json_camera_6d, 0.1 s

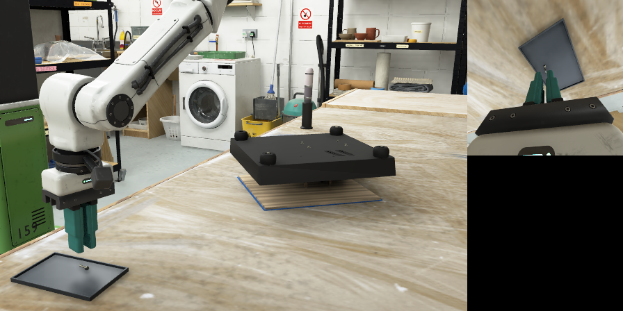R -238 135 760, -4 96 28, -65 19 -73, 11. Base. Camera 375, 0 -97 -26
{"arm": {"position": [-0.238, 0.135, 0.760], "rotation": [0.757, 0.213, -0.617, -0.652, 0.193, -0.734], "gripper": 0.011}, "base": [0.000, 0.000, 0.000]}

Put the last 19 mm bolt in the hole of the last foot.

{"arm": {"position": [-0.229, 0.152, 0.756], "rotation": [0.762, 0.219, -0.610, -0.646, 0.188, -0.740], "gripper": 0.011}, "base": [0.000, 0.000, 0.000]}
